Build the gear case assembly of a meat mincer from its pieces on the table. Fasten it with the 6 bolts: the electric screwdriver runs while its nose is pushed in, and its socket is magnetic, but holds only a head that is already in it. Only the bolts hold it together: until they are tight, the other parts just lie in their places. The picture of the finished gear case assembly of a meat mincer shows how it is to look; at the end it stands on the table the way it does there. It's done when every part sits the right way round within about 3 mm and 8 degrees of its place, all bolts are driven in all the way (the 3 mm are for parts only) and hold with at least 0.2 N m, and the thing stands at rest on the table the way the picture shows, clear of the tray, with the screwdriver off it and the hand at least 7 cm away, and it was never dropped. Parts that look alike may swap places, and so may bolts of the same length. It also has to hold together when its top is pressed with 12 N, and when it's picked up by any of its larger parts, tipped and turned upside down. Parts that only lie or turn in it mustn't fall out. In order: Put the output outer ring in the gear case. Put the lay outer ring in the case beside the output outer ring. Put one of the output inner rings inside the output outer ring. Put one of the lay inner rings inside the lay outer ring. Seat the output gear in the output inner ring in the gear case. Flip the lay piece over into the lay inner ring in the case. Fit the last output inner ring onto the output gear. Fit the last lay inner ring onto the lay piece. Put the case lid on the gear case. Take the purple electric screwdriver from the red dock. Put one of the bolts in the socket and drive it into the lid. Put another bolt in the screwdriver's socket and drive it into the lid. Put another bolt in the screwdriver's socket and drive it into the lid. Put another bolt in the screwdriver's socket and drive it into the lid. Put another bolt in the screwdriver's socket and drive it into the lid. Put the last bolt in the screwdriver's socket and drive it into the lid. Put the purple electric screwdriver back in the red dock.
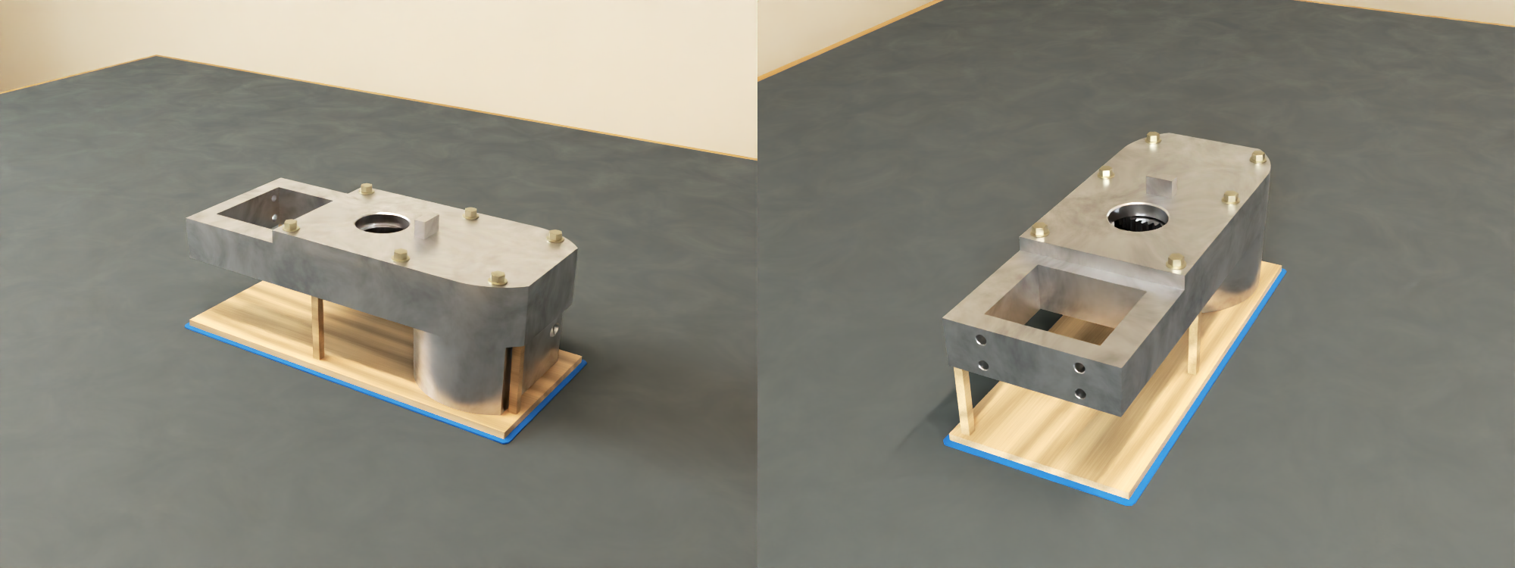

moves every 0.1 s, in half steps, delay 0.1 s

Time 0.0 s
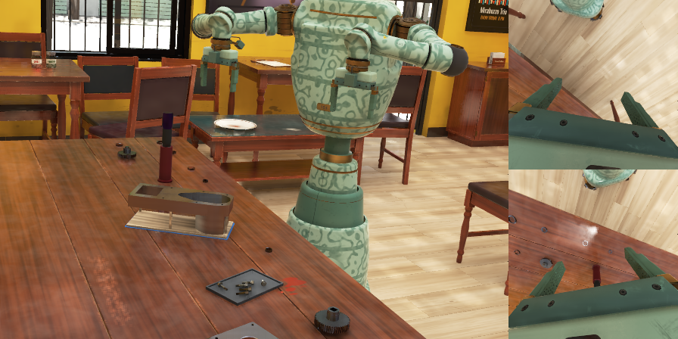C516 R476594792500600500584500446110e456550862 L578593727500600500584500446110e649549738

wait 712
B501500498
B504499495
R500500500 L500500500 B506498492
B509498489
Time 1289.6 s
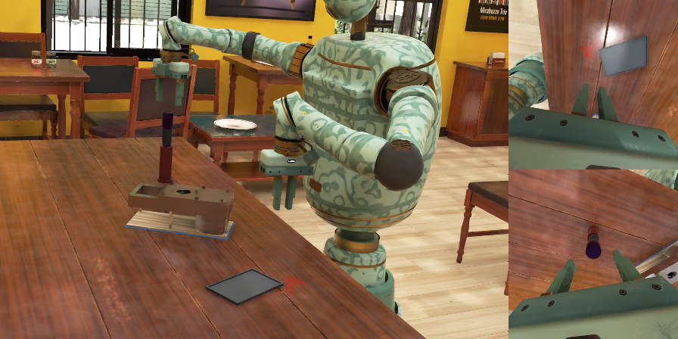C516 R440600752499600499581500441070e501556792 L524623597499600501405499469018e572579543

hold
R500498500
hold
hold
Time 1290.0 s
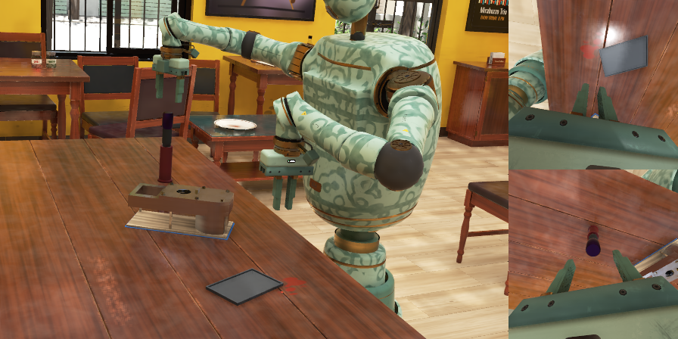C516 R440598752499600499581500441070e500556792 L524623597499600501405499469018e572579543

hold
hold
hold
hold
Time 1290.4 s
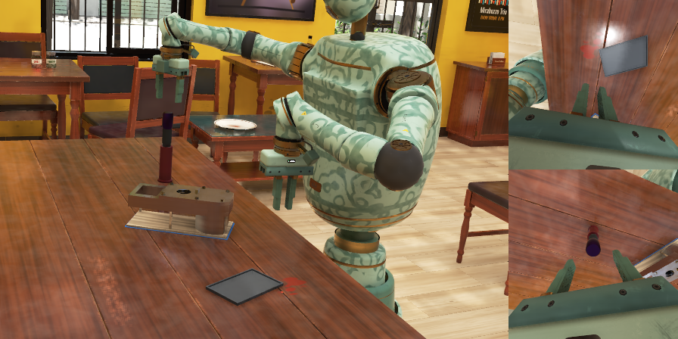C516 R440598752499600499581500441070e500556792 L524623597499600501405499469018e572579543

hold
hold
hold
hold
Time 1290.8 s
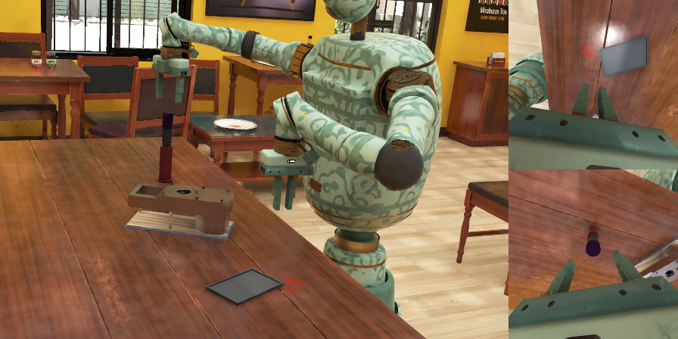C516 R440598752499600499581500441070e500556792 L524623597499600501405499469018e572579543

done
